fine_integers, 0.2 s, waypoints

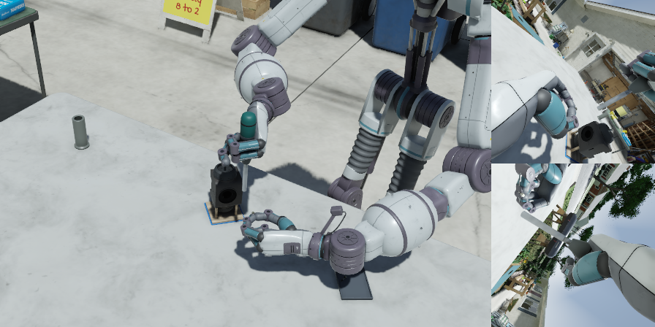R 791 51 323, 98 -18 -3, 18 98 1, 0, tips 48 75 129, 29 48 84, 8 47 83. L 721 115 129, -12 -99 -11, -99 11 7, 0, tips 25 -51 133, 28 -66 135, 9 -56 78. Base. Camera 1482 913 1112, -54 -59 -60, -76 64 5
79139,5116,32295,1487,15954,-1325,0,4750,7454,12914,2943,4781,8389,792,4735,8321,72072,11543,12924,12360,-12977,10199,0,2506,-5056,13274,2810,-6570,13461,907,-5552,7835,0,0,0

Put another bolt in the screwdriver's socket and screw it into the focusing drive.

79102,5097,32362,1501,16036,-1308,0,4634,7762,12746,3044,5576,7298,800,5532,7414,72205,11074,13371,10961,-11989,10623,0,2533,-5551,12977,2869,-6238,13266,901,-5533,7915,-2,-4,1
